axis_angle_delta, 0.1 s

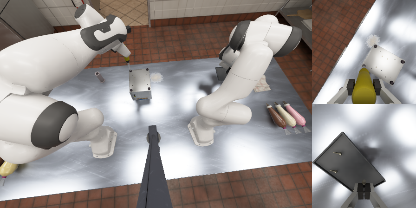R 485 -706 49, 0 0 -100, -72 -69 0, 2. L 506 122 363, 24 -39 -89, -86 -50 -1, 32. Camera -102 -6 889, 39 -4 -92, -11 -99 0

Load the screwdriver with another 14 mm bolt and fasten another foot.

right position: 0.0 0.0 0.0; gripper: 0.0
left position: 0.1 -0.2 -0.2; rotation: 0.02 1.00 0.00 0.4; gripper: 0.0
